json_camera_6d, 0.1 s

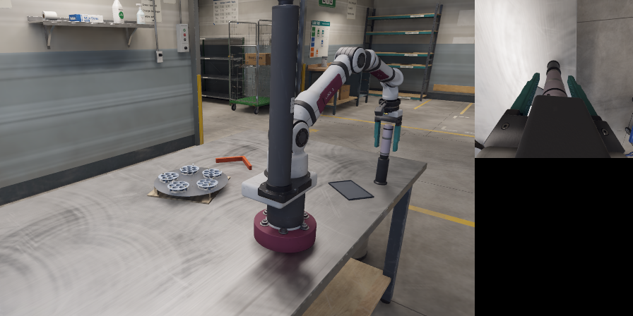R 543 -45 1227, 10 91 40, 64 25 -73, 58. Camera 510, -1 -94 -33
{"arm": {"position": [0.543, -0.045, 1.227], "rotation": [0.762, -0.324, 0.561, 0.641, 0.248, -0.726], "gripper": 0.058}}

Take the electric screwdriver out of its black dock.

{"arm": {"position": [0.543, -0.041, 1.228], "rotation": [0.762, -0.324, 0.560, 0.640, 0.248, -0.727], "gripper": 0.018}}
